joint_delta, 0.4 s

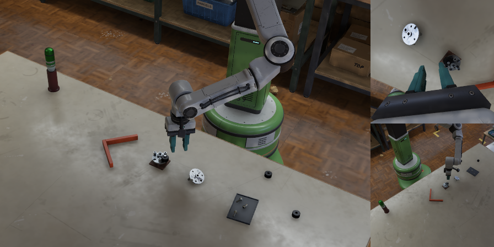R joints -49 62 114 91 -59 -70 92, 721 -40 84, 0 0 -100, 58 -82 0, 34. Torso joints 588. Base. Camera 2071 449 1349, -73 -26 -63, -37 93 5

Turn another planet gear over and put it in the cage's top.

R330490506529519487315506 B500500500
